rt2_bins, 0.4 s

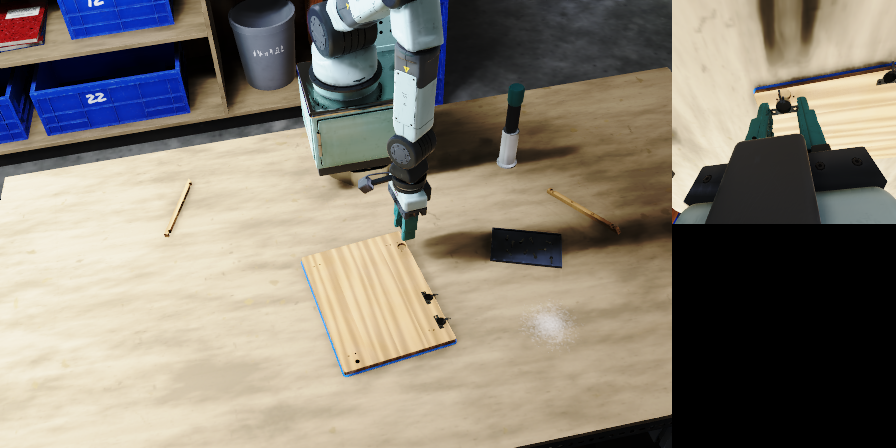R 318 25 69, 0 -6 -100, 99 12 0, 33. Camera 1352 -247 1173, -70 9 -71, 18 98 -6

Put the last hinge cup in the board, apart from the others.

0 128 121 109 112 126 128 255
